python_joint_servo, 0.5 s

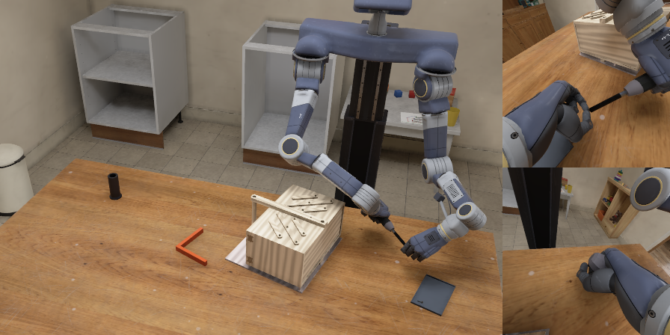R joints -6 47 -74 55 87 -88 -82, 293 76 62, -21 -20 -96, -79 61 4, 0, tips 35 64 103, 20 39 67, 5 37 67, -9 33 63, -22 31 60. L joints 42 22 -24 71 53 -95 -53, 436 221 73, -33 -31 -89, -70 71 1, 0, tips 17 -38 106, 19 -51 108, 7 -44 65, -10 -42 57, -22 -41 52. Torso joints 652. Base. Camera 1864 80 1230, -81 -23 -53, -28 96 2
right.servo_j([-0.111, 0.821, -1.283, 0.965, 1.511, -1.543, -1.429])
right.gripper.move(0.000)
right.move_thumb(0.035, 0.064, 0.103)
right.move_index(0.020, 0.039, 0.067)
right.move_middle(0.005, 0.037, 0.067)
right.move_ring(-0.009, 0.033, 0.063)
right.move_little(-0.022, 0.031, 0.060)
left.servo_j([0.730, 0.389, -0.427, 1.233, 0.926, -1.650, -0.925])
left.gripper.move(0.000)
left.move_thumb(0.017, -0.038, 0.106)
left.move_index(0.019, -0.051, 0.108)
left.move_middle(0.007, -0.044, 0.065)
left.move_ring(-0.010, -0.042, 0.057)
left.move_little(-0.022, -0.041, 0.052)
torso.move(0.652)
base.move(0.000, 0.000, 0.000)

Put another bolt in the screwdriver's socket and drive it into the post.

right.servo_j([-0.108, 0.820, -1.283, 0.970, 1.510, -1.542, -1.427])
right.move_thumb(0.034, 0.064, 0.102)
right.move_index(0.021, 0.045, 0.060)
right.move_middle(0.005, 0.044, 0.060)
right.move_ring(-0.011, 0.043, 0.052)
right.move_little(-0.022, 0.041, 0.047)
left.servo_j([0.717, 0.413, -0.435, 1.210, 0.911, -1.656, -0.911])
left.move_thumb(0.018, -0.042, 0.105)
left.move_index(0.020, -0.046, 0.104)
left.move_ring(-0.011, -0.042, 0.057)
left.move_little(-0.021, -0.041, 0.053)
